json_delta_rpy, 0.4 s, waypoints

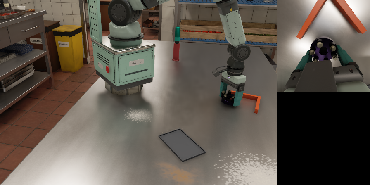R 322 -398 782, 0 0 -100, -16 -99 0, 83. Camera -540 -1012 1318, 47 76 -46, 85 -53 0

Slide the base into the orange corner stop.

{"arm": {"position": {"x": 35.0, "y": -27.5, "z": 2.6}, "rotation": {"roll": 0.0, "pitch": -0.1, "yaw": -4.2}, "grip": 0.78}}
